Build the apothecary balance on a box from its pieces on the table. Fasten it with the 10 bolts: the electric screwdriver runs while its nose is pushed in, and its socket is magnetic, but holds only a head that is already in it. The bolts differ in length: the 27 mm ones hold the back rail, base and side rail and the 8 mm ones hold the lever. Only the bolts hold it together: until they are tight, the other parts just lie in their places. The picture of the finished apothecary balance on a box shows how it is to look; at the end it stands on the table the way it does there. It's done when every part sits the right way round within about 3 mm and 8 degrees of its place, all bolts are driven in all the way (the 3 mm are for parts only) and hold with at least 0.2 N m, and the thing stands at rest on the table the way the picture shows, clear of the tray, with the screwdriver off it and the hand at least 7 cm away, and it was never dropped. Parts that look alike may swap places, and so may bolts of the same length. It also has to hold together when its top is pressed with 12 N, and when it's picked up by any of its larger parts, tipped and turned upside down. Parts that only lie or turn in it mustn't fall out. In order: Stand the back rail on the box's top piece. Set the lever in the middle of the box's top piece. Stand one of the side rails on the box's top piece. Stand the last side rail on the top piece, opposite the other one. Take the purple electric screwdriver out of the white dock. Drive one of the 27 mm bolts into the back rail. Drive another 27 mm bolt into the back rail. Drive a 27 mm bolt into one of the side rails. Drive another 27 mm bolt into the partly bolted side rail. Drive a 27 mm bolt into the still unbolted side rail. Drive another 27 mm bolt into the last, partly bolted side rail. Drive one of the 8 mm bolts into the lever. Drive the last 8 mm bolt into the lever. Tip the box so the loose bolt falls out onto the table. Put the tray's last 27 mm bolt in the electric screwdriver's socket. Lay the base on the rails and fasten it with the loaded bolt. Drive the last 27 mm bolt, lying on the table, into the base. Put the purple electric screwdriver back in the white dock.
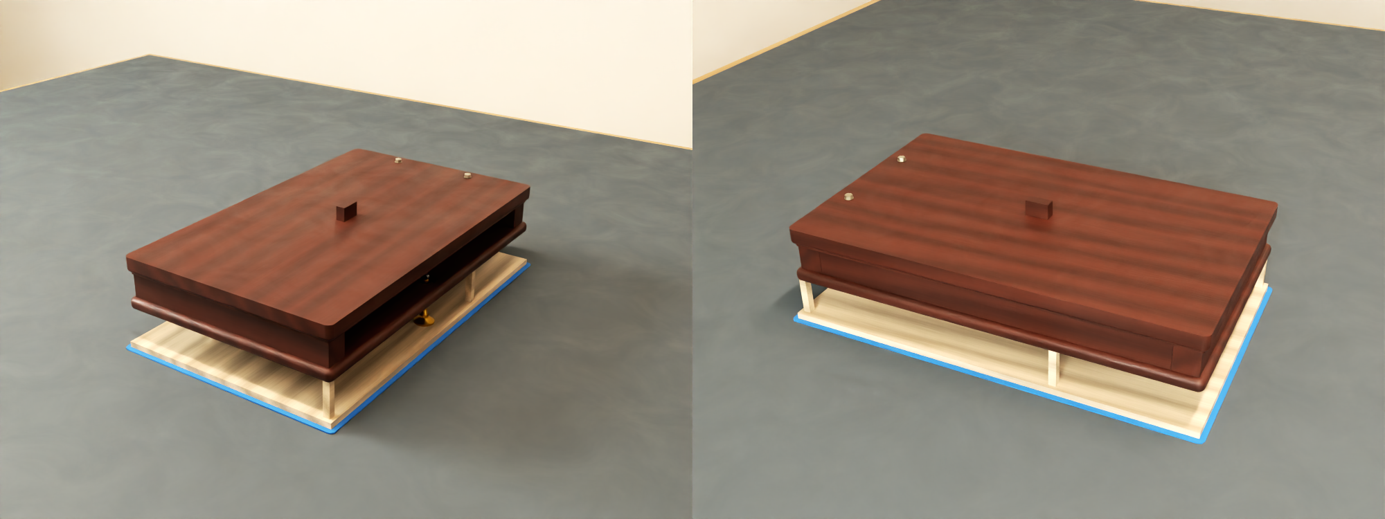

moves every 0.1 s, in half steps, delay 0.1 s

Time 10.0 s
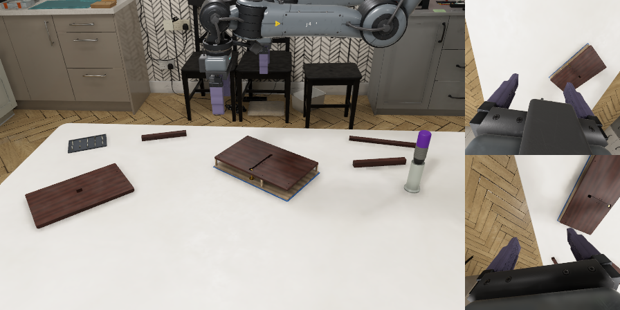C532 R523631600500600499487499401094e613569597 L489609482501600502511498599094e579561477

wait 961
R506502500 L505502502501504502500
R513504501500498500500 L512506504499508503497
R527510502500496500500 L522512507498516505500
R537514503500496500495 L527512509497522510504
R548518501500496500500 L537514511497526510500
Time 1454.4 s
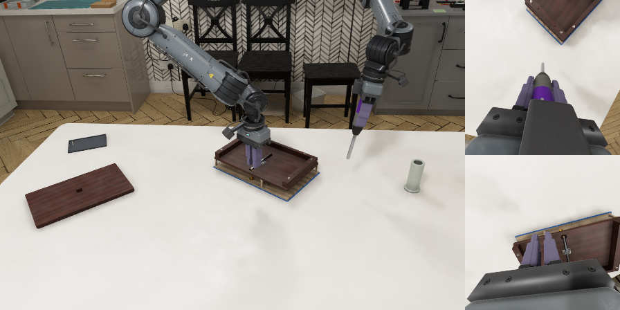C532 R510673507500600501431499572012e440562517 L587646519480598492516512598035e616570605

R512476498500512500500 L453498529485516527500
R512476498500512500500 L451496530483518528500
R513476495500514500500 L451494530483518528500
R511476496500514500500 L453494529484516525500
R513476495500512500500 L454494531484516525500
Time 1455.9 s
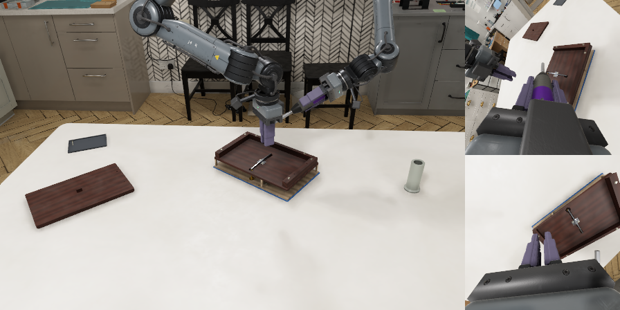C532 R519652504500600501463500593012e443566529 L548643544413547486527570566035e621566611

R508488499501508502500 L476496516492510514500
L487498510495506508500
R502498499500502500500 L495498504
L499500503
R500500500
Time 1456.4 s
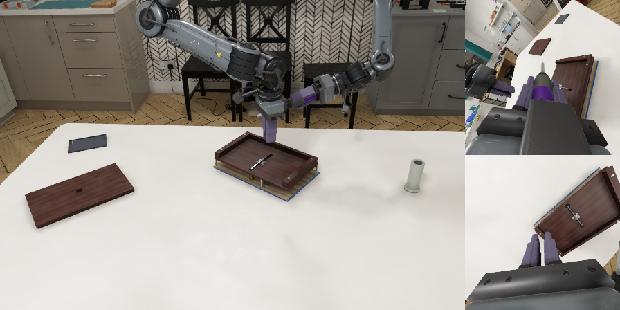C532 R521650503500600501468499595012e446568533 L543642548407535490522577559035e621568607

hold
L500498500
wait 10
B501500497
B504501491
B507503484
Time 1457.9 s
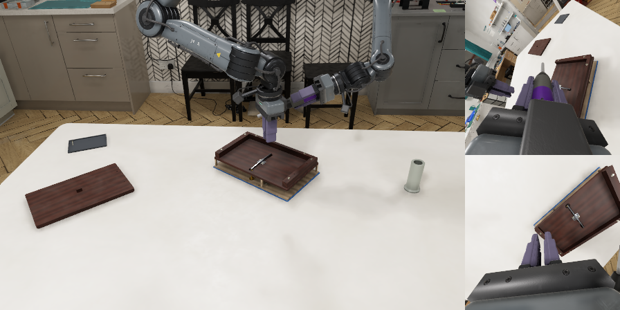C532 R521650503500600501469499595012e446567534 L543642549407535490522577560035e622568607

B510504477
B512505471
B515505465
B517506459
B520507454
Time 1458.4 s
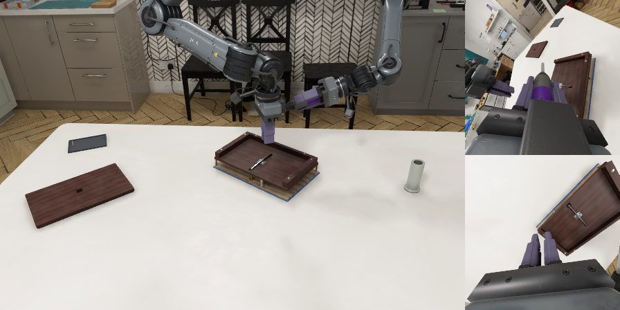C532 R519650501500600501478499598012e448567538 L545642544406535499528577557035e629568595

B522508449
B524508444
B526508439
B528509434
B530510430
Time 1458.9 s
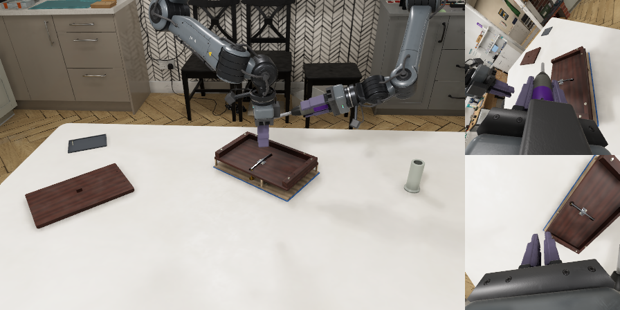C532 R515650496500600501499499600012e453567547 L549642533408535518539577550035e642568566

B532510428
B533510425
B534511422
B534511420
B535511418
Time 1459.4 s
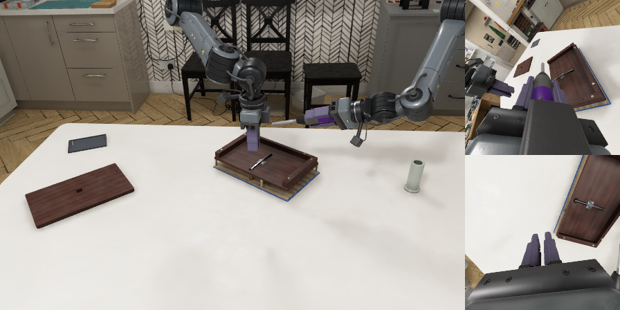C532 R508650491500600501527499596012e462567558 L551642517417535543552577537035e649568522

B536511417
B536511417
B536511418
B535511418
B535511419
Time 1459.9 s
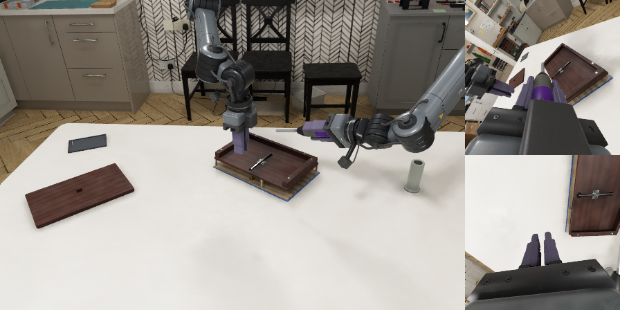C532 R499650489501600500556499583012e476567566 L548642499435535567561577519035e642568473

B534511421
B533510423
B532510425
B531510429
B529509433
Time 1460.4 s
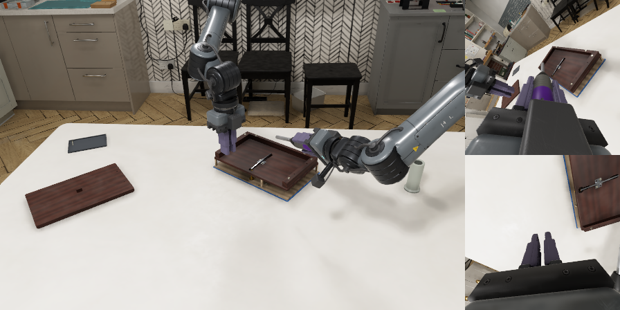C532 R489650489501600500578499562012e492568570 L539642485458535584564577500035e622568431

B527509437
B526509440
B524508445
B521507451
B518506457
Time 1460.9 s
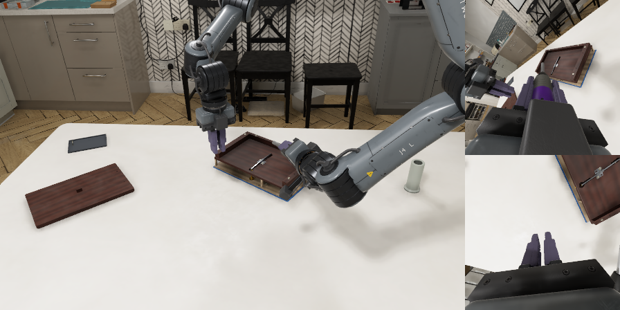C532 R482650491501600500591499542012e504567569 L530642475479535591562577484035e597568403

B516506462
B514505468
B511504474
B508503480
B505502487
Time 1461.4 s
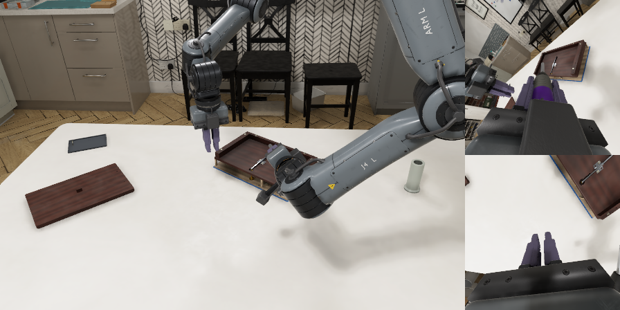C532 R478650493501600500596499529012e510567567 L523642470492535593559577476035e580568390

B503501494
hold
hold
hold
hold
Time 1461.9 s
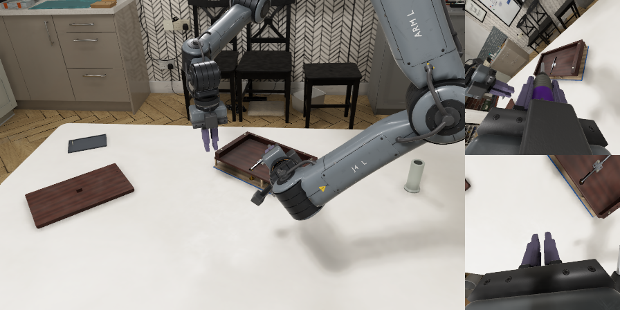C532 R478650494501600500596499526012e512567567 L522642470495535594558577475035e577568388

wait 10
R500502500 L500500500
R500512500e500512500 L500510500e500512500
R500526500e502528499 L500526500e500528500
R500542500e502544499 L500540500e502544499
R500552500e502554499 L500550500e502552499
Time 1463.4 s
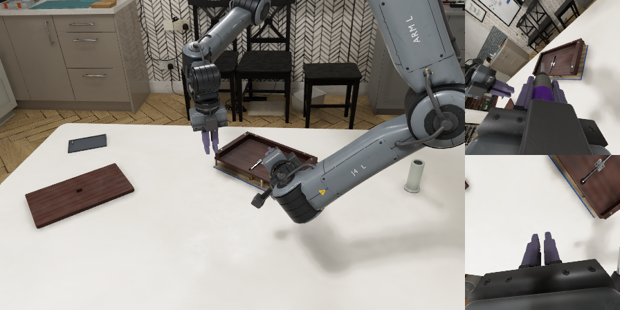C532 R478653494501600500596499526012e511570567 L522645470495535594558577475035e576571388

R500556500e502560499 L500556500e502560499
R502556499e501564502 L500556500e504562499
R502552499e499564503 L499550498e507562497
R500542500e499560503 L499540498e511554496
R499526503e500548504 L500526500e513542495
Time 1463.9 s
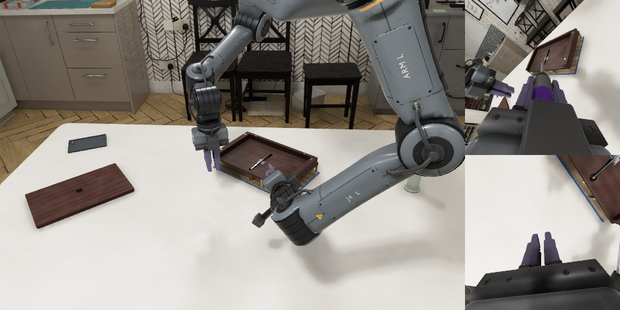C532 R478668493501600500596499526012e512583566 L522660470494535594558577475035e575585389

R501510502e500528504 L500510500
hold
hold
hold
hold
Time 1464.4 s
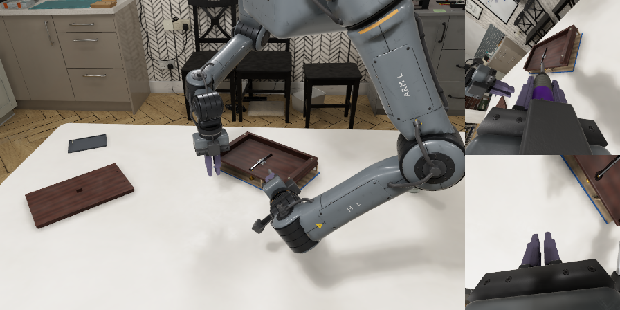C532 R478671494501600500596499526012e512589567 L522663470495535594558577475035e577590388

hold
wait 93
L500500500
L501504502
L500510504
L501520508500502500500
